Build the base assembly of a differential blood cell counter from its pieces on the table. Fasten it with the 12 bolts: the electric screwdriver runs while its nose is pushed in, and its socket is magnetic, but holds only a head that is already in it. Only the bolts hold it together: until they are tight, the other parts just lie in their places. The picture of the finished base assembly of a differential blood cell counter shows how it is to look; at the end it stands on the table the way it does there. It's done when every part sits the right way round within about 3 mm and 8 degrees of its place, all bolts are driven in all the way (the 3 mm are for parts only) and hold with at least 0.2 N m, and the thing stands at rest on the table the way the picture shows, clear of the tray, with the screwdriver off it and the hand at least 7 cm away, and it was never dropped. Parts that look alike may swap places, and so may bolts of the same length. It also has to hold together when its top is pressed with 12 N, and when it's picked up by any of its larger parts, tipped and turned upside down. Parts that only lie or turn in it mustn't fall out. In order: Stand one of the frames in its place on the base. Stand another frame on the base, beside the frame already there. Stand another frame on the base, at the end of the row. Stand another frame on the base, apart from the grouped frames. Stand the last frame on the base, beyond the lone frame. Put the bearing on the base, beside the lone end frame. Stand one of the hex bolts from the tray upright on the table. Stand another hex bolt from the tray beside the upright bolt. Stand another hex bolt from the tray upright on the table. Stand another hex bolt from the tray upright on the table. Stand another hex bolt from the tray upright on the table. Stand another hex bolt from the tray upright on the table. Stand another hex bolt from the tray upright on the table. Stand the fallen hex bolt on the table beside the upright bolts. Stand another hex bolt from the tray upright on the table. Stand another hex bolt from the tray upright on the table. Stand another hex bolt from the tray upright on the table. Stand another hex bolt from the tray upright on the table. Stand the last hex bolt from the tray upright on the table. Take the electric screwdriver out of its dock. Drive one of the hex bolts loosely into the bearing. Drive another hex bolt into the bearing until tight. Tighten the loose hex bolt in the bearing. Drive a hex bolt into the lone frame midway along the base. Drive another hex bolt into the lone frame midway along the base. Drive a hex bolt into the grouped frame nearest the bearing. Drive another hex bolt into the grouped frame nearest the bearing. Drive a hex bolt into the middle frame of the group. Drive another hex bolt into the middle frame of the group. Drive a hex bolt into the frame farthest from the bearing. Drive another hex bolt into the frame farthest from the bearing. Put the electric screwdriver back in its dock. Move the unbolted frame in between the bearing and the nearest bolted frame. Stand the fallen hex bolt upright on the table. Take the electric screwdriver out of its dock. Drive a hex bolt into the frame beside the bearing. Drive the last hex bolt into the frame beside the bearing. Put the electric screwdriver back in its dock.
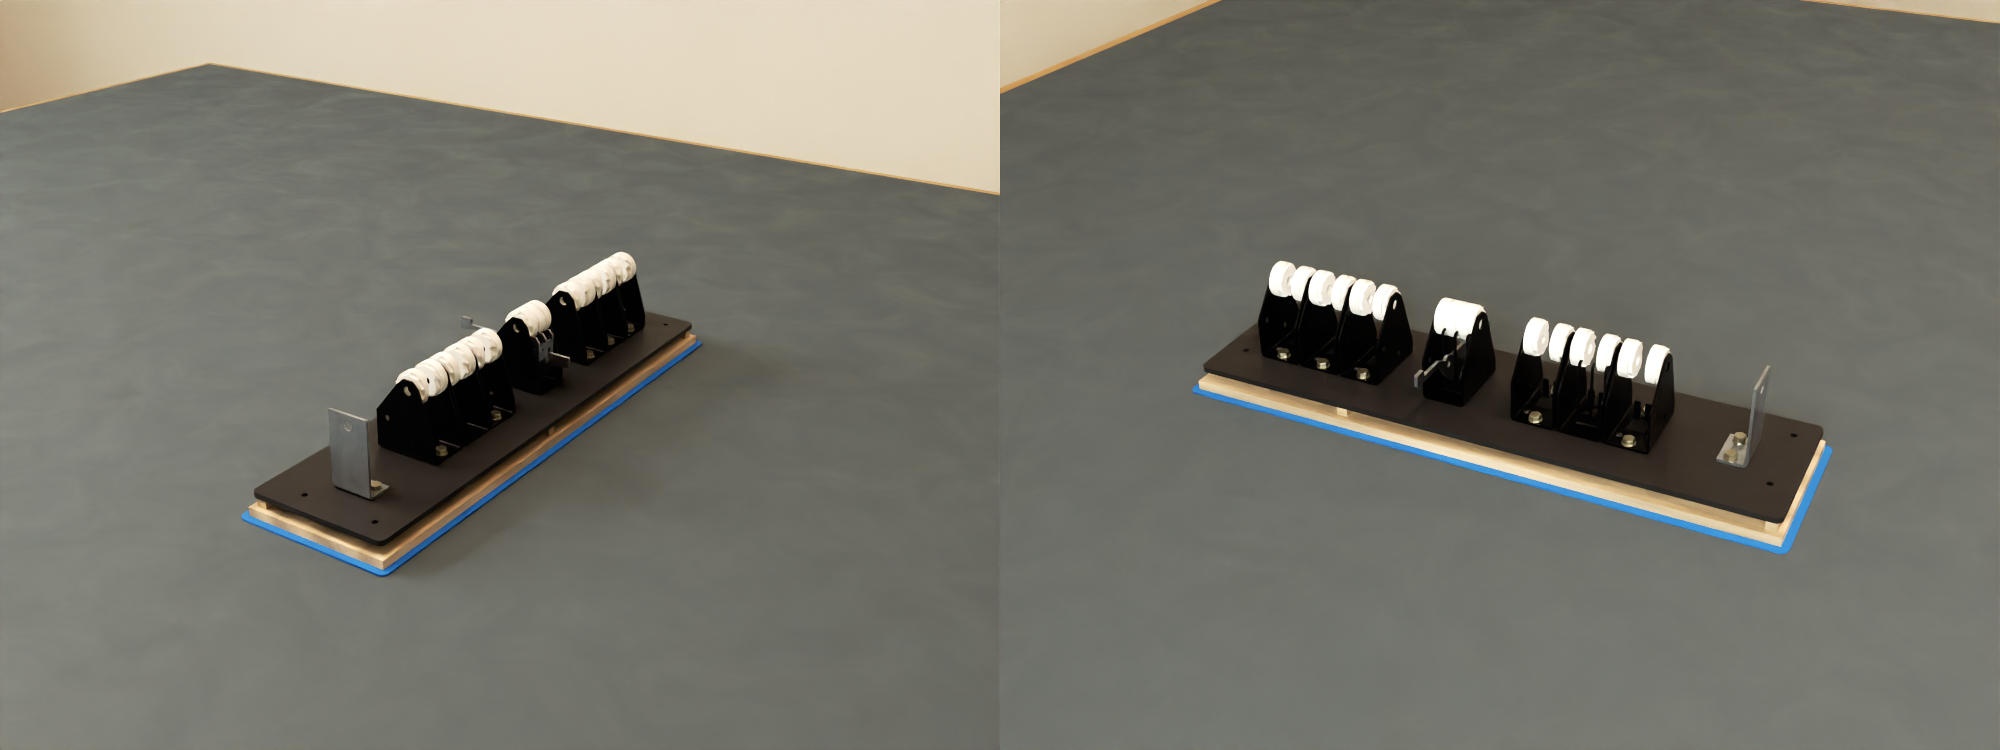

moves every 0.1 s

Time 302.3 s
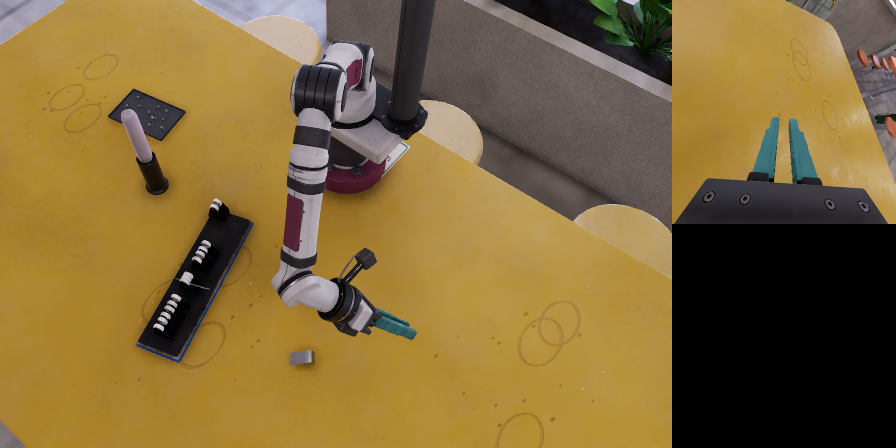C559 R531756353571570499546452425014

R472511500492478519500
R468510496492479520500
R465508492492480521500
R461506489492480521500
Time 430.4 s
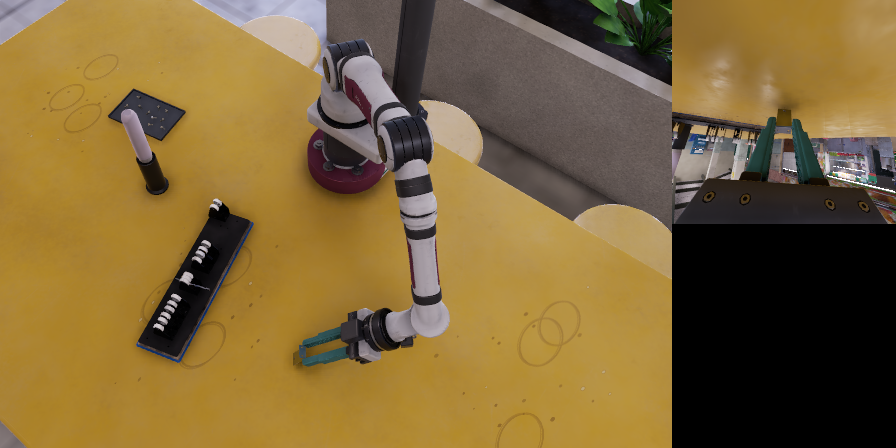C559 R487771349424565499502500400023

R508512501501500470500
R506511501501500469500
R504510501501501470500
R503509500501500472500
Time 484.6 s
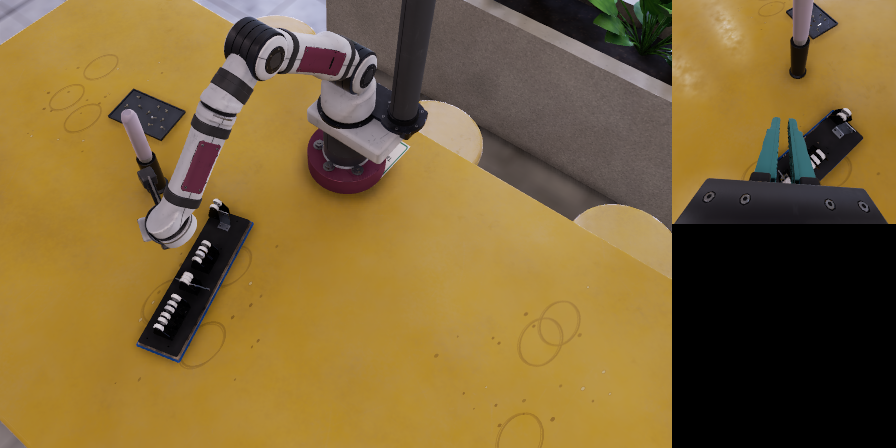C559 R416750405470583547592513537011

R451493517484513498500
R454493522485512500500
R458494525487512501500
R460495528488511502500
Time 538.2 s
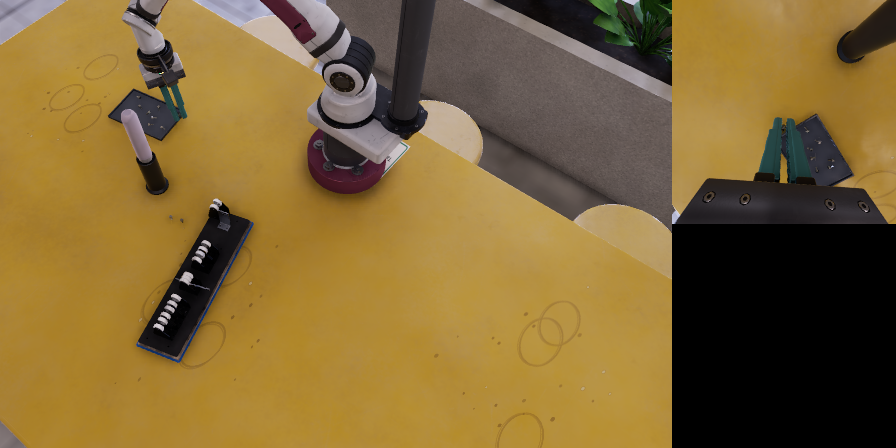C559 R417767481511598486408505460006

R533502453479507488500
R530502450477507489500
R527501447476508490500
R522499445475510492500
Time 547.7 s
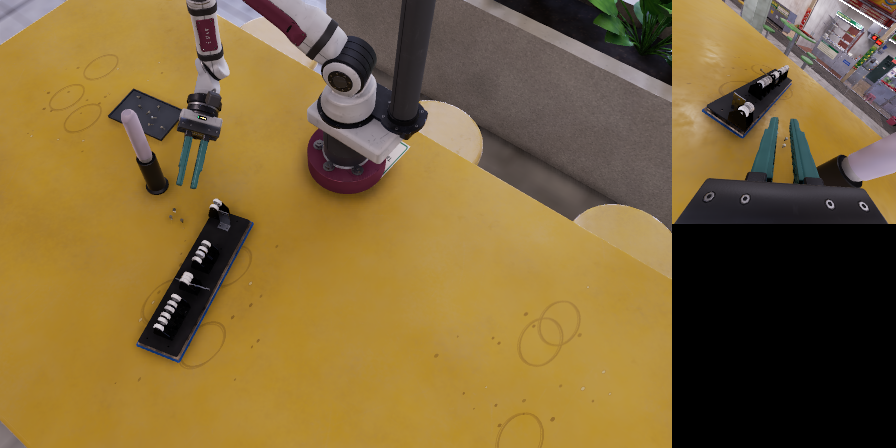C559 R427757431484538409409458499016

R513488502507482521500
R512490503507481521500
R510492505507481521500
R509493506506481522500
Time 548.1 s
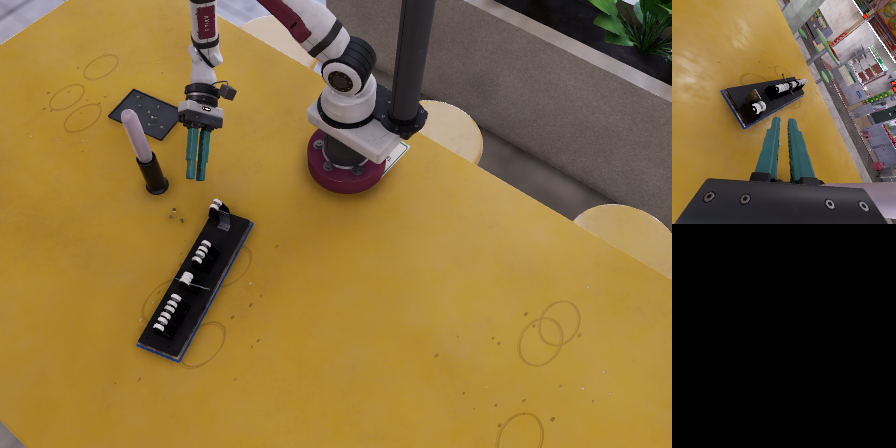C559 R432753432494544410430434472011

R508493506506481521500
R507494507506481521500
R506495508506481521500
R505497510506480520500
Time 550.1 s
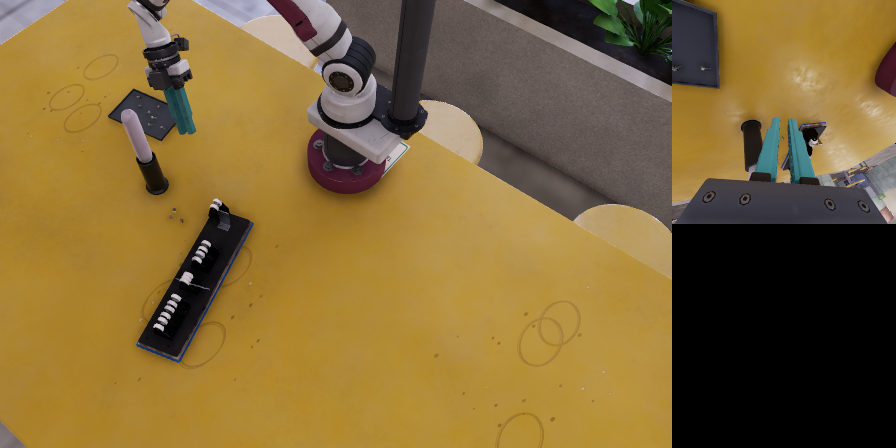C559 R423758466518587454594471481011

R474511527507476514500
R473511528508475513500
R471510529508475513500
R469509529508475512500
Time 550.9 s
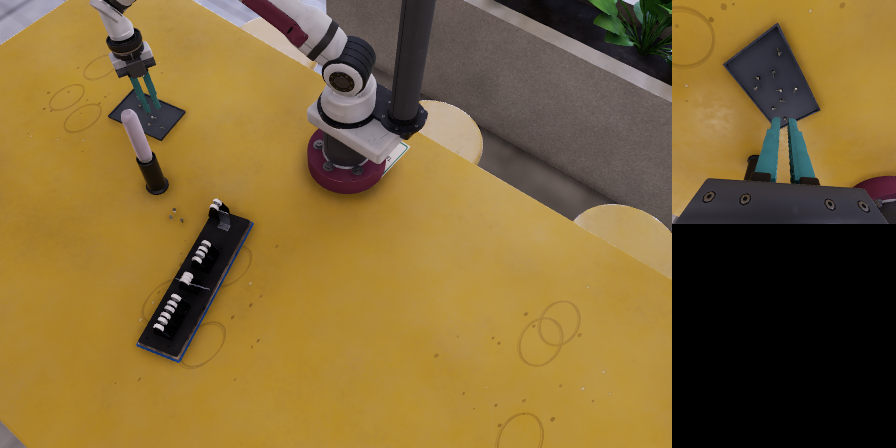C559 R399766489511598484587498548011

R471512524509480508500
R480511517506486506500
R490509509503493503500
R496506504
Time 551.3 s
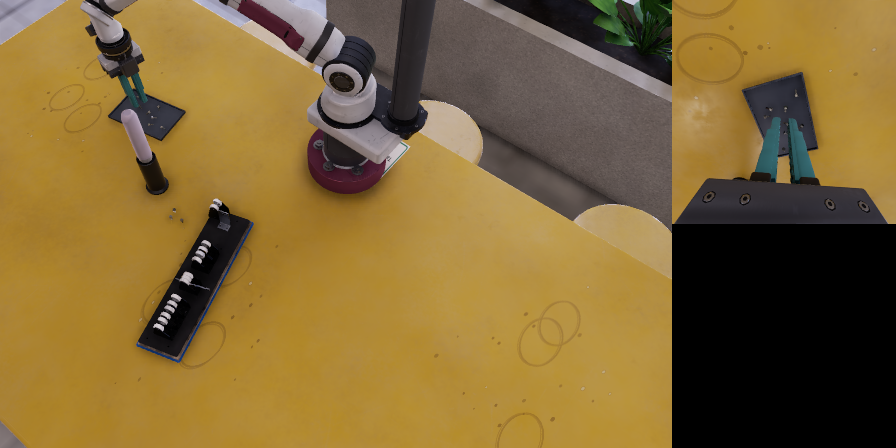C559 R390770497506600494575500566011

R499502501501499501500
hold
R500500500
hold
hold
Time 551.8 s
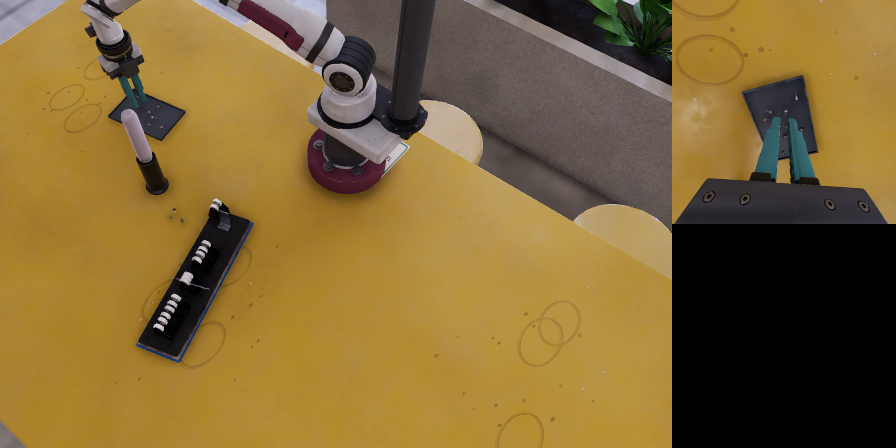C559 R390771497505600495575500566011

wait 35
R498503502
R496507505
R495510507
R495510507
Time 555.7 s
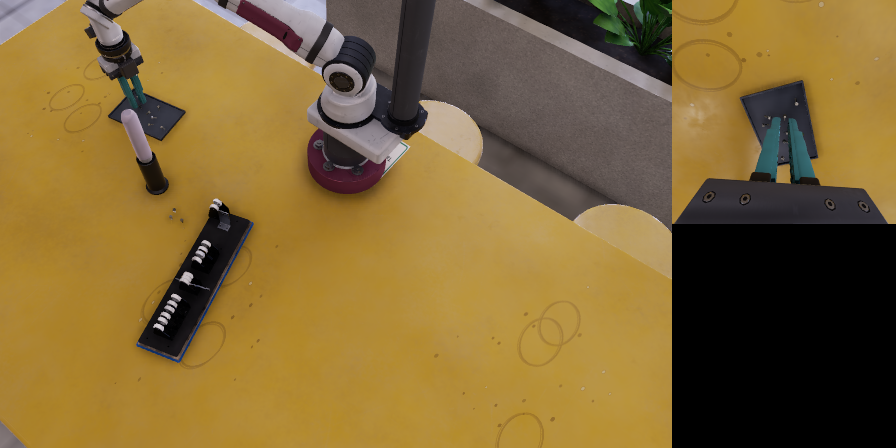C559 R389773499505600495575500566011

R496510505
R498508504
R499506502
R500503500
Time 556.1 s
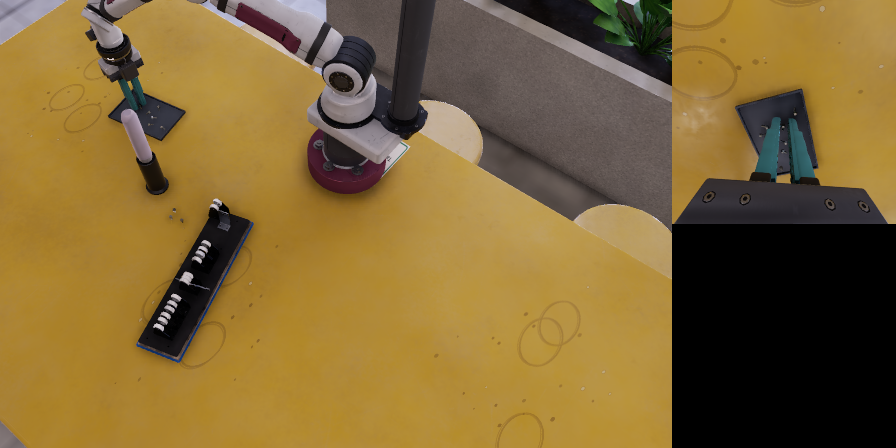C559 R388777500505600495575500566011

R500501499500500500489
hold
hold
hold
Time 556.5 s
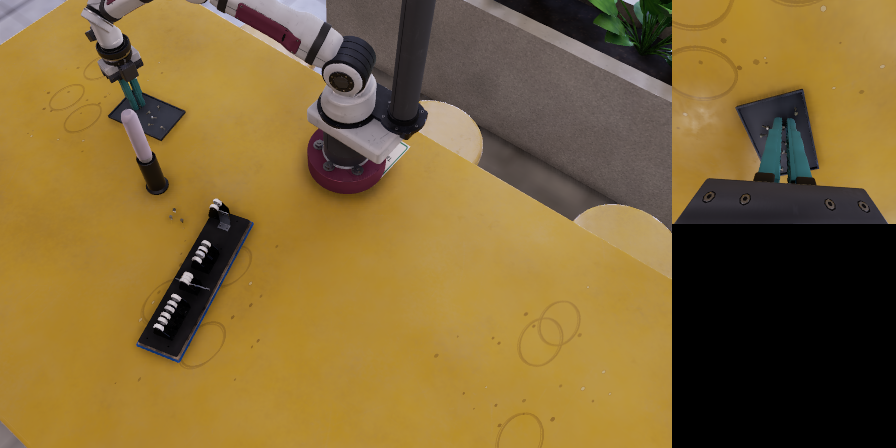C559 R388777500505600495575500566006

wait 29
R501500500500501500500
R502495498
R505488495499503499500
R514482485496510497500
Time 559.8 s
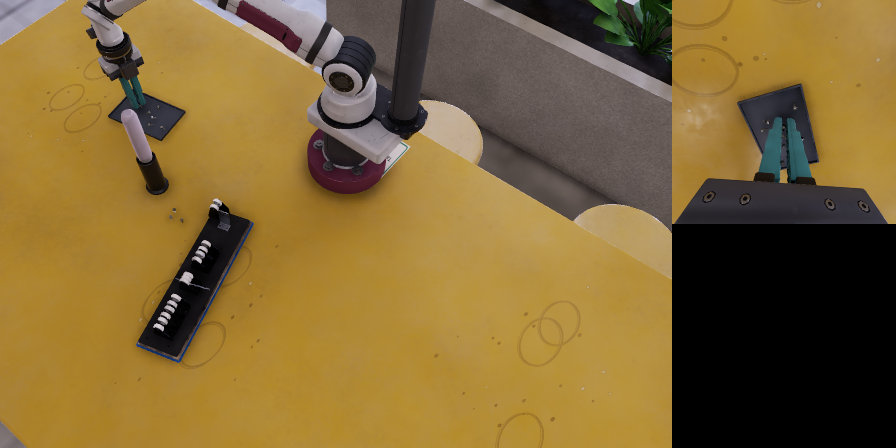C559 R389774499505600494577500564006

R524480476492517495500
R530480467490523493500
R532479463489526491500
R532480463489527490500
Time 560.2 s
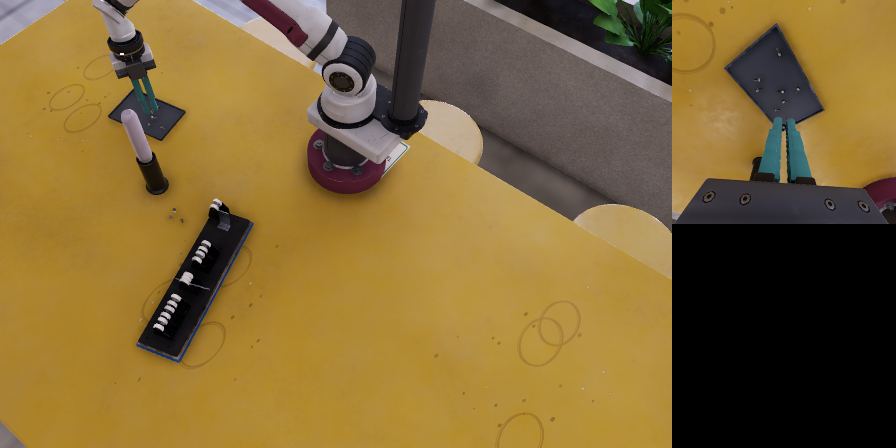C559 R401765485509597479593499535006

R530480465489527489500
R529480466489527489500
R527481467489527489500
R525482467490527488500
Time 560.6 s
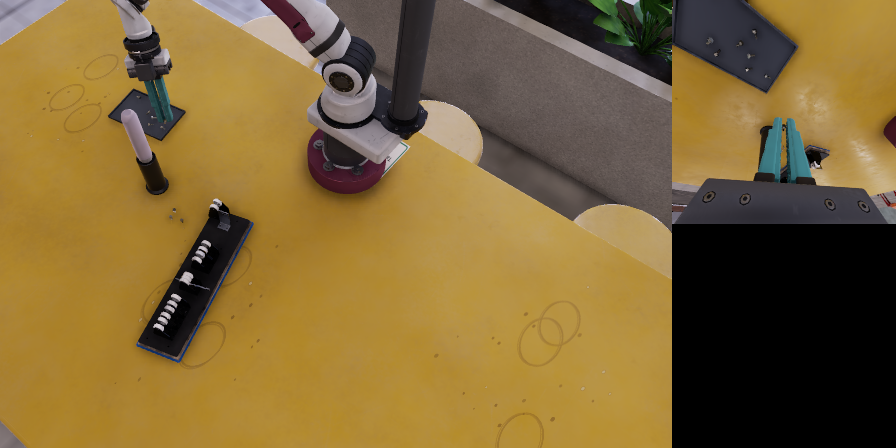C559 R412757472511592462599488499006

R523484467490527487500
R521485467490526486500
R520485469490526485500
R519485470490525485500
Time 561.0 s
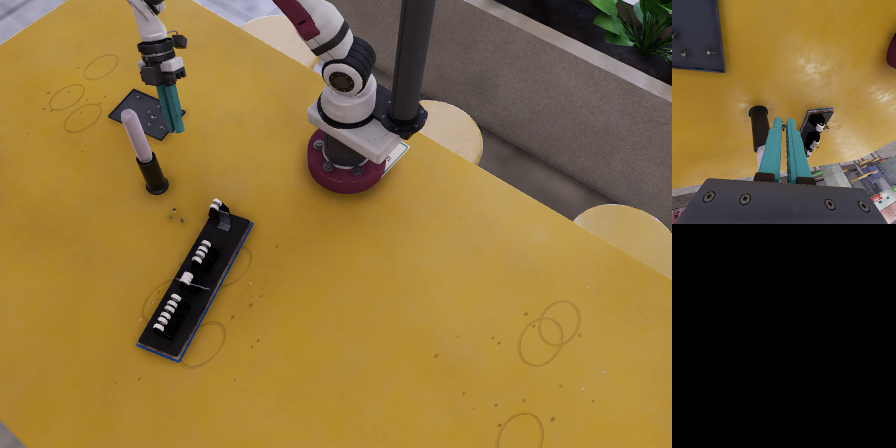C559 R421751459511584447588467466006

R518485471491525484500
R517486472491525483500
R515488473490524483500
R513490474490523482500
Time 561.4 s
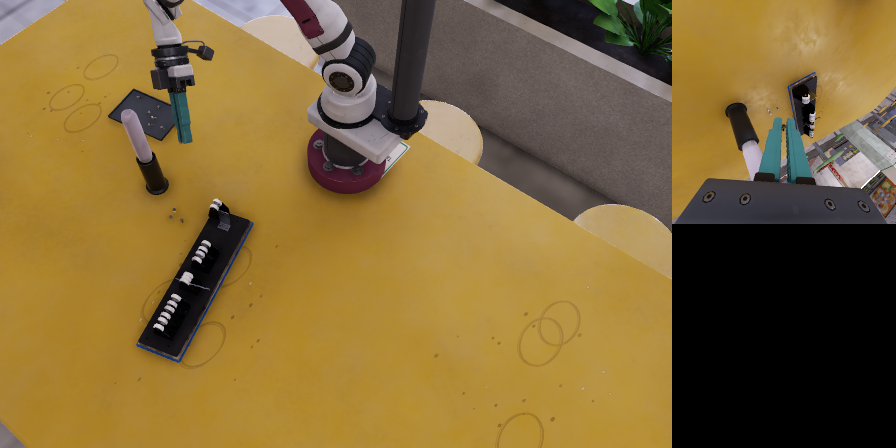C559 R427746448508575434563444445006

R512491476491523481500
R512493478491522480500
R511495479491522480500
R509496479491521479500
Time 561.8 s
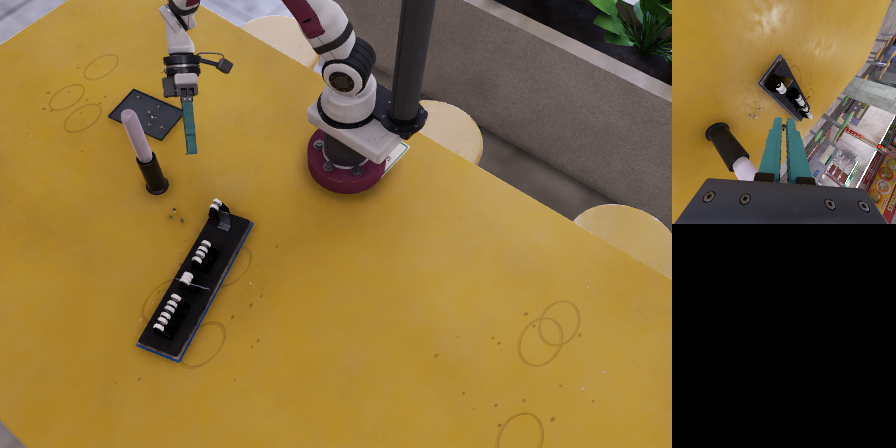C559 R432743439505564424525425439006

R507497481491520479500
R507500482491520479500
R506502484491520478500
R504502486492519478500
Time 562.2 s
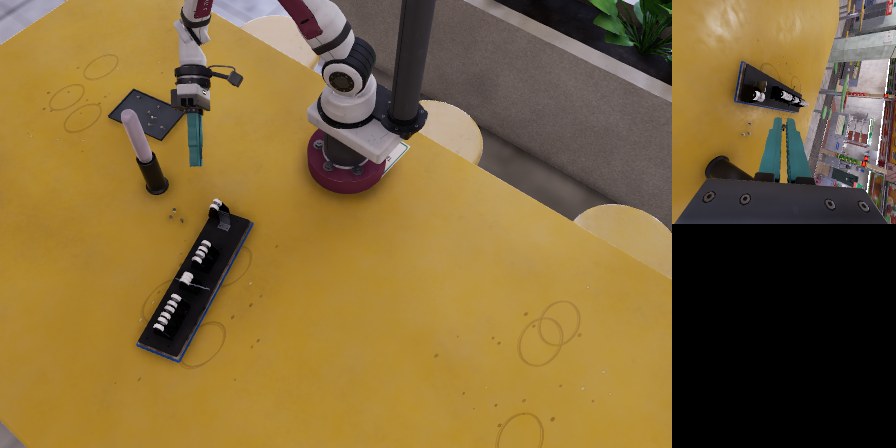C559 R434743432501553415484417447006

R503503488492518478500
R501505488492517477500
R499507489492517477500
R497508491492517477500
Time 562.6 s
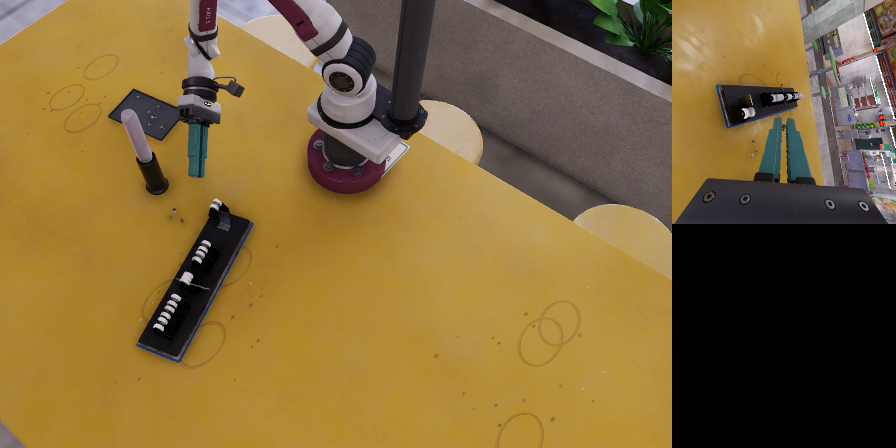C559 R434746427495544410446423465006

R497510493492517476500
R495513494492517476500
R493515495493517476500
R491516497493517476500
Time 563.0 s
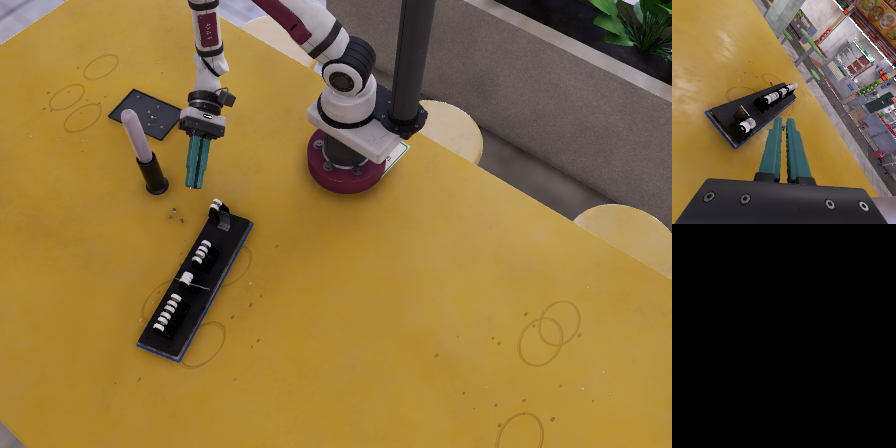C559 R432751425488537408417445489006

R490517498493517476500
R490520498493517476500
R489523499493517477500
R488527502493517477500
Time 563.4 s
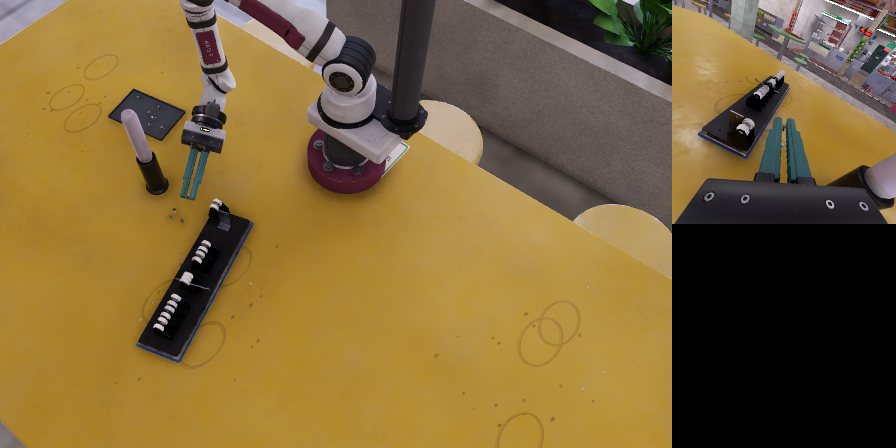C559 R427760424478532408404476515006

R488530504493516478500
R490530505495513483500
R492527504497510489500
R496521502499505494500
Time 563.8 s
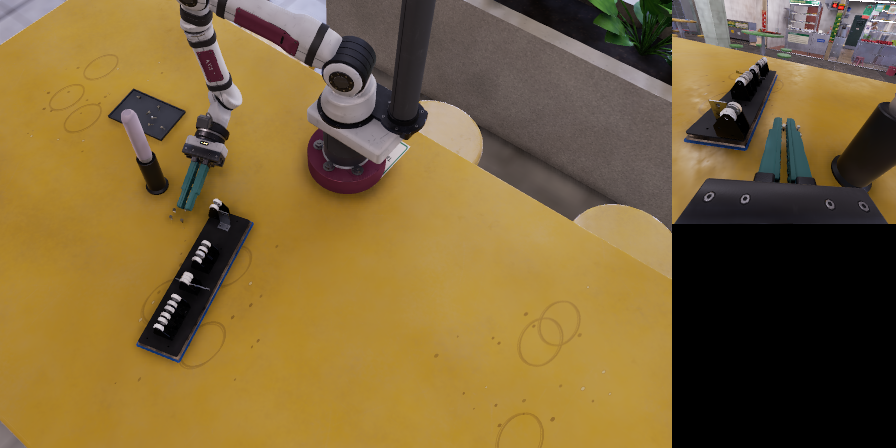C559 R423772426470531410405499531006

R499516500
R500509500
R499504500
R499502500
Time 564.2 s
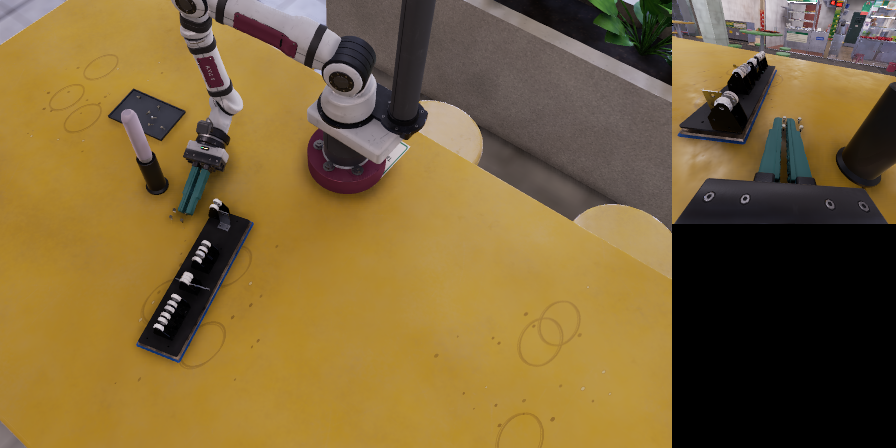C559 R423775426470531410405500531006

hold
R499502500501501500500
hold
hold
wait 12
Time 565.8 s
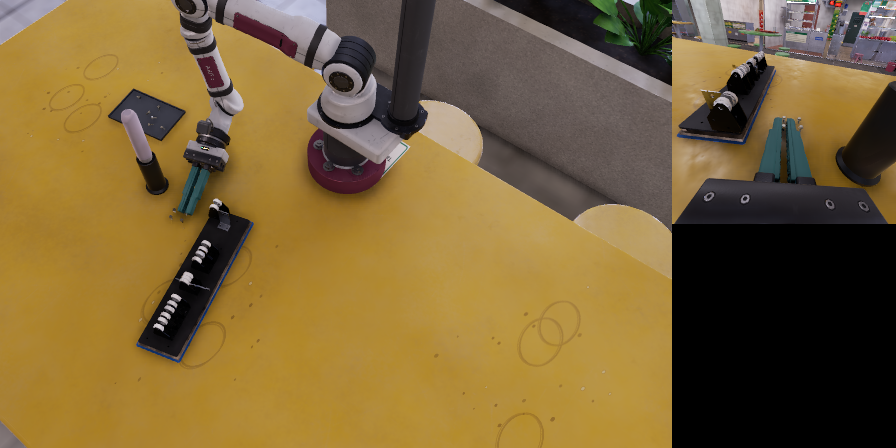C559 R423775426469531410405500532006

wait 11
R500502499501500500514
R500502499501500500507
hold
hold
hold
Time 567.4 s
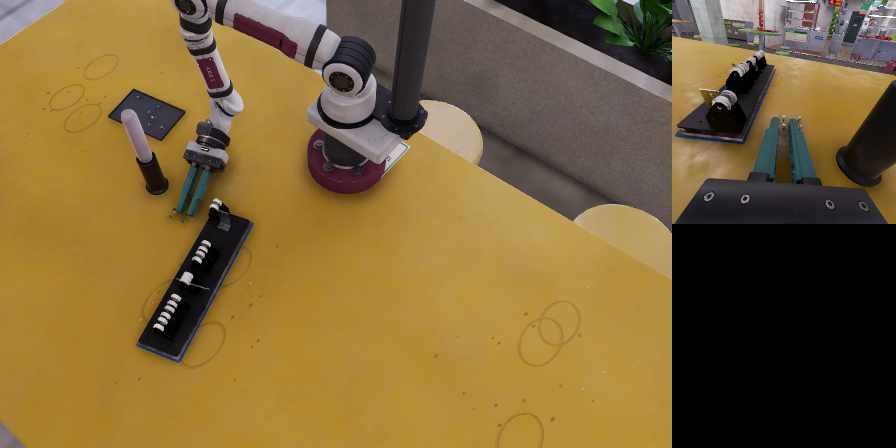C559 R423775425469531410405500532013

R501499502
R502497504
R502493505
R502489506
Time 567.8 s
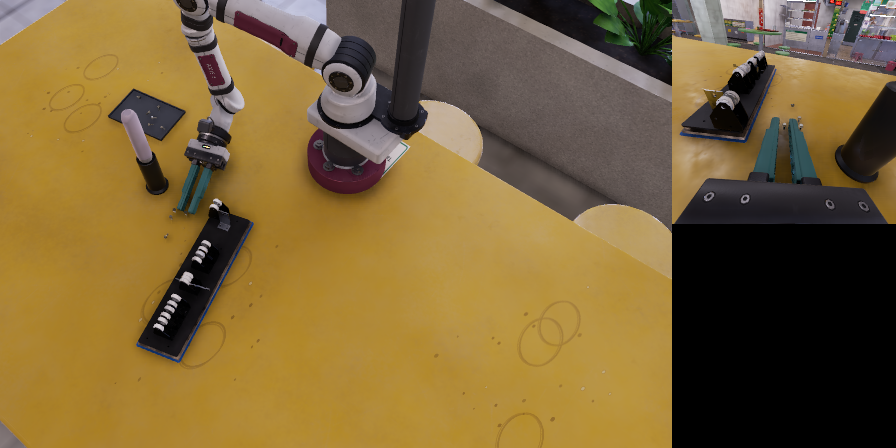C559 R424774427469532410405500532013

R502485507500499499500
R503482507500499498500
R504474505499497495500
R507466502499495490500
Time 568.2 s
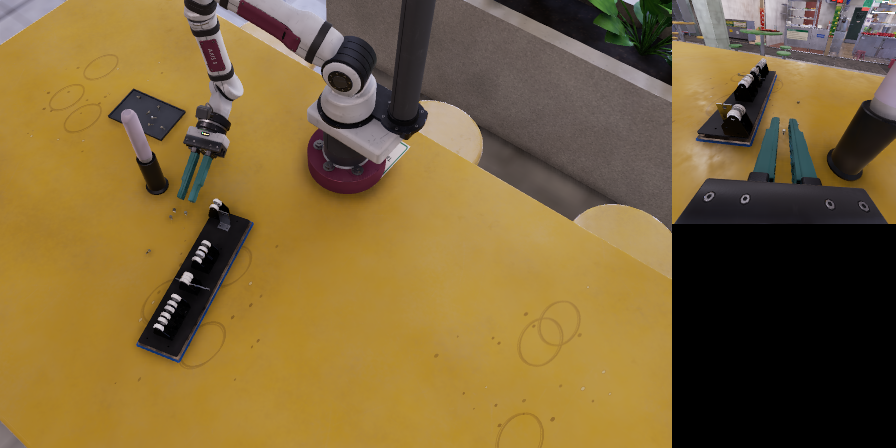C559 R425766429472533410405503531013

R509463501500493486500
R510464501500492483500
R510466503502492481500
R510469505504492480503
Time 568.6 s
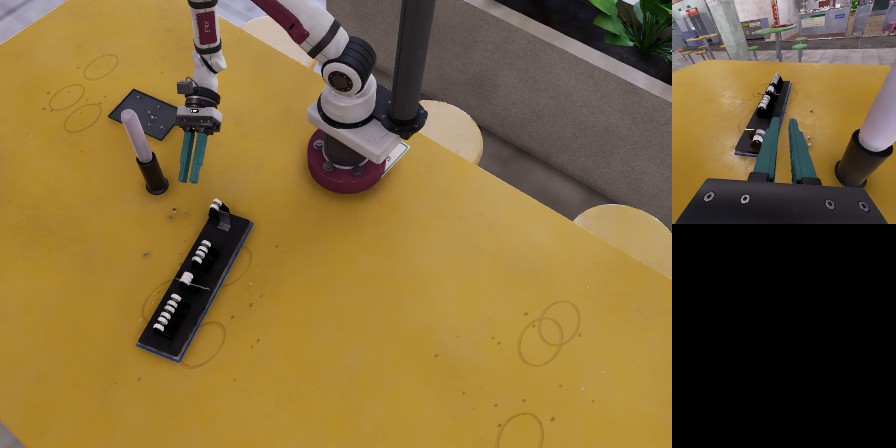C559 R429752430489539409406525522013

R509472508507493480500
R507476511509494480500
R506481516513496480495
R504486521516497479500
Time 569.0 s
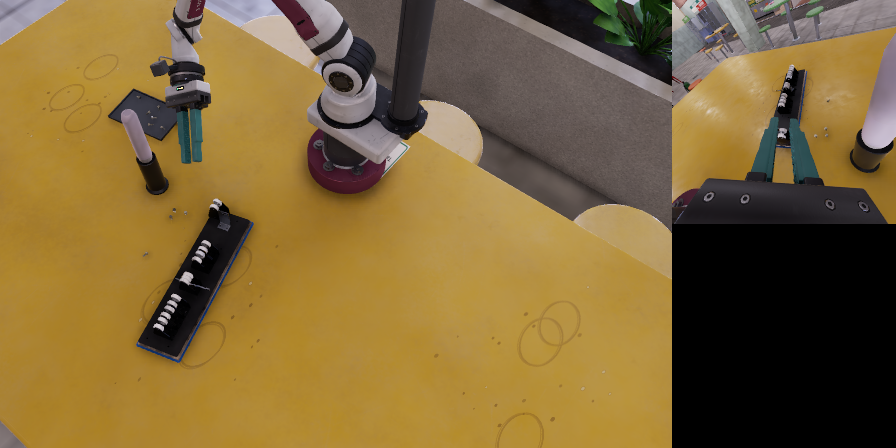C559 R433742435509552415414548520016

R500492526518499480500
R496497530520501482505
R492504533523504484500
R487511534525506486500
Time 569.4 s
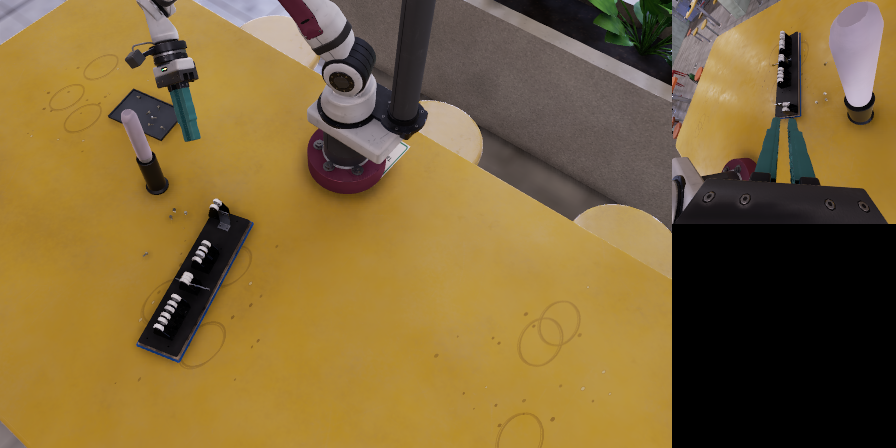C559 R432740447524569432429560536011

R482516536526508489500
R479519538526510492500
R477522539526512495500
R476525540525513497500
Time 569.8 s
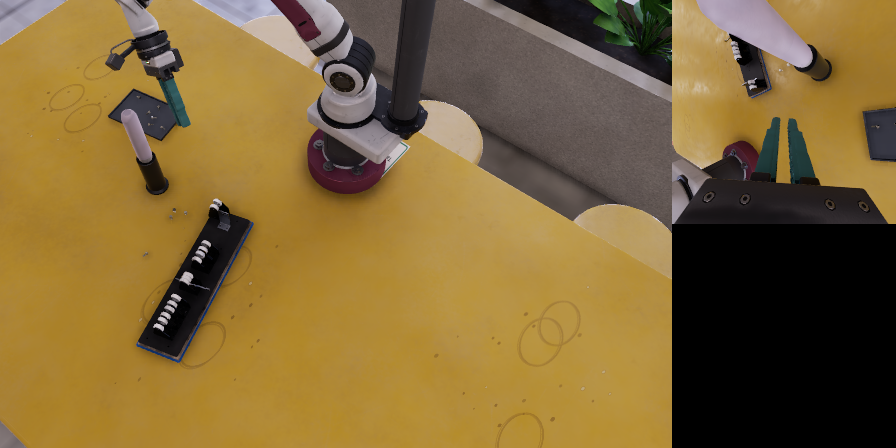C559 R424747462527586456444551565011

R472527539525514500500
R469527536524515502500
R465528534523516505500
R464530533522516507500
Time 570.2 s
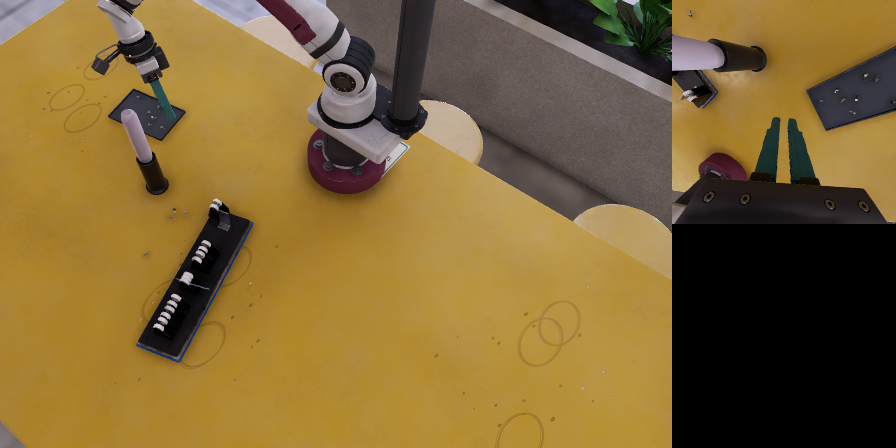C559 R412758477520596481460526588011

R466530529519514509500
R472528523515512509500
R480521515510509507500
R489514508506505504500
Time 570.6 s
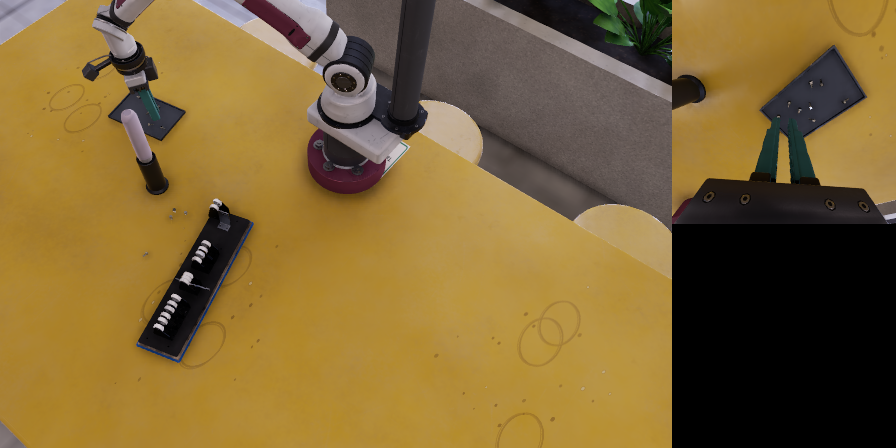C559 R401769487509600499475503597011

R495508503
hold
hold
R500500500500500501500
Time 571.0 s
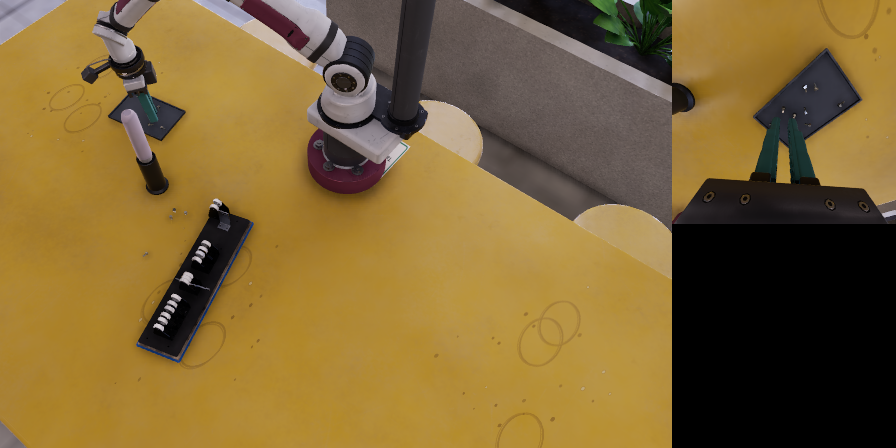C559 R400771487507600501476500597011

hold
hold
hold
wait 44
R498502499
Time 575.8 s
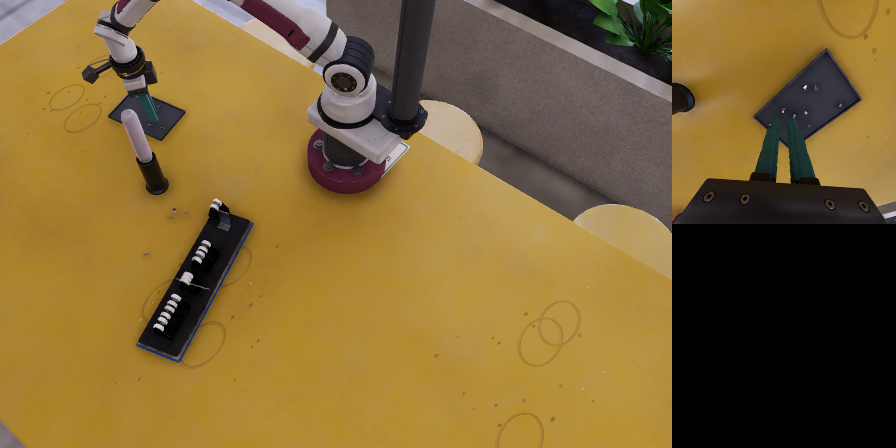C559 R400771487507600501476500597011

R494505498
R491507496
R490509495
R492509496
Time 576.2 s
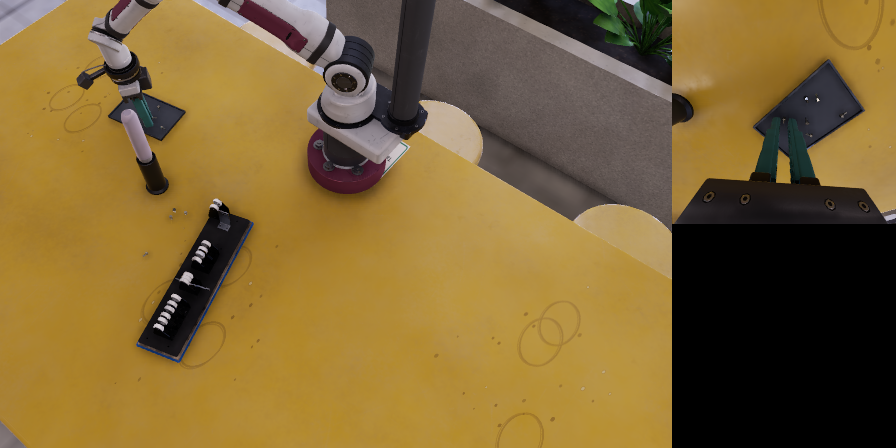C559 R396774486507600501476500597011

R495509497
R497507499
R499505500
R499504500500500500489
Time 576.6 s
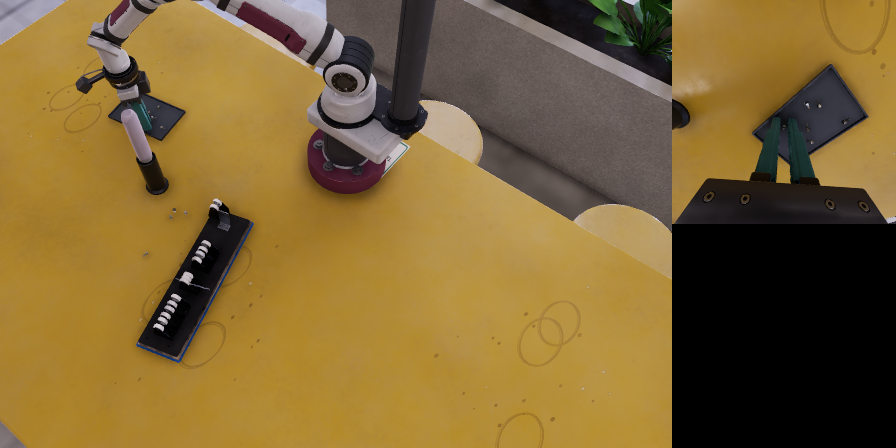C559 R395776486507600501476501597011

hold
hold
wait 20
R501499500
R503493499499499500500
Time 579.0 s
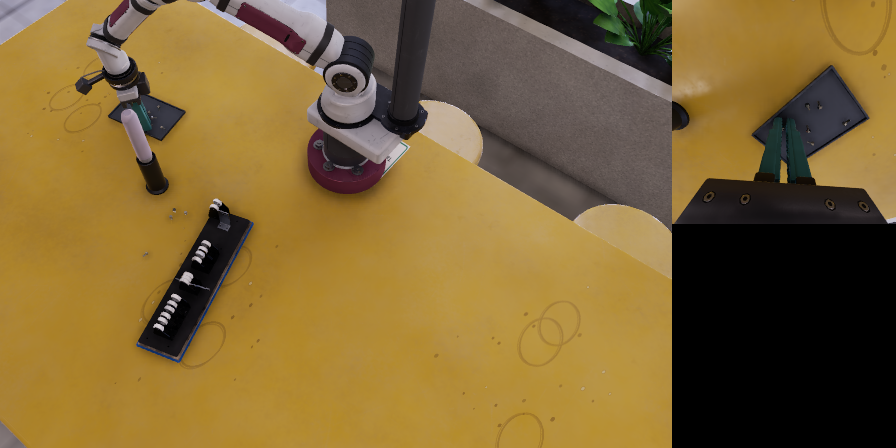C559 R395777485507600501476500597006

R508485495497497499500
R517477488493493495500
R524471482489489493500
R529468475484486492500
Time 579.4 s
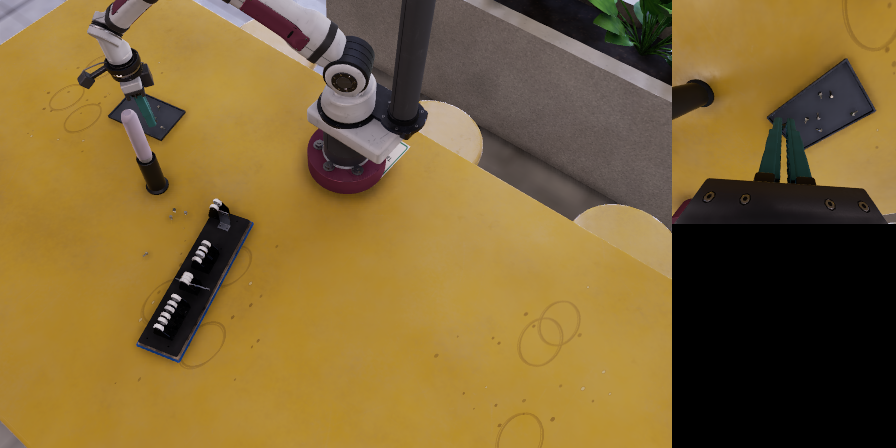C559 R401768481511599494468510594006

R531468470480485492500
R532468466477484494500
R531468464476484496500
R529468462475484498500
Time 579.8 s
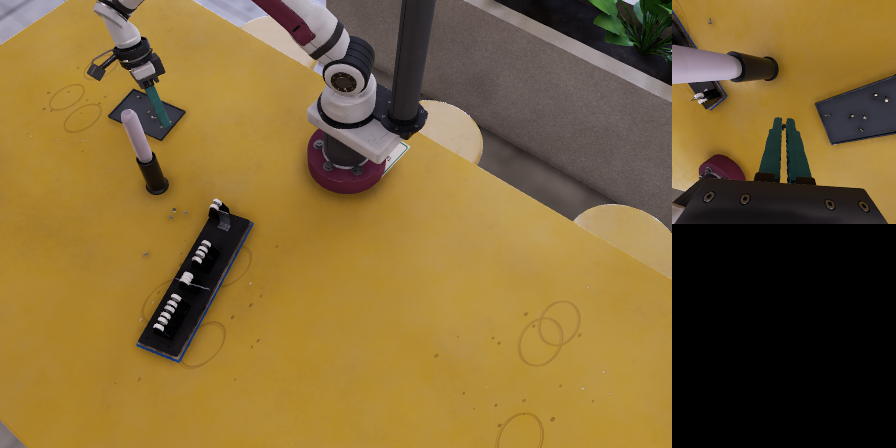C559 R414755468522593470450537578006

R526470460473485501500
R524473459472487504500
R521478460473489507500
R517483463473491510500
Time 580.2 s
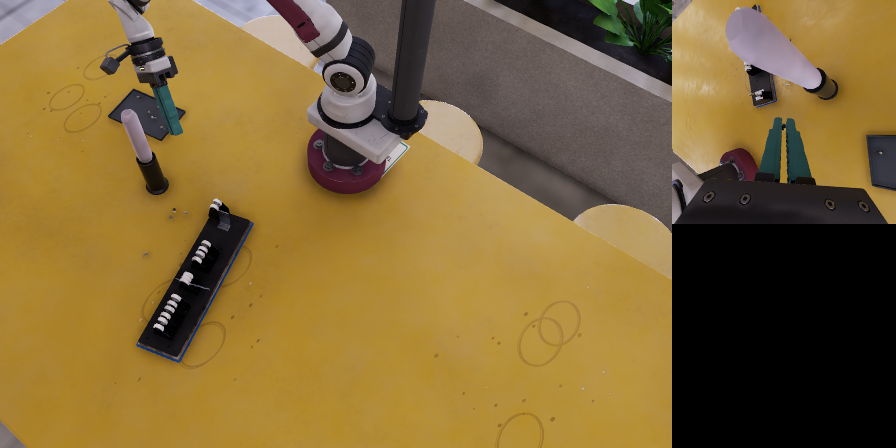C559 R423744452525578443435557550006

R513488466474493513500
R508494468475495516500
R503501471477497519500
R499509476479500521500
